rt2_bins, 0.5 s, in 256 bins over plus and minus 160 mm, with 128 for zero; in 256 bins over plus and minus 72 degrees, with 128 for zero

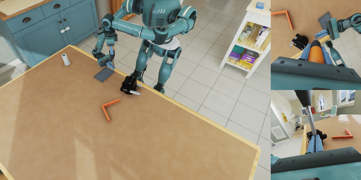R 477 -86 138, 17 99 -3, 99 -17 0, 3. L 478 -76 296, 0 0 -100, -71 -70 0, 35. Base. Camera 1122 616 1019, -50 -39 -77, -61 79 0

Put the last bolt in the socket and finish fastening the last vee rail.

0 128 128 128 128 128 128 255 129 127 128 128 128 203 195 128 128 128
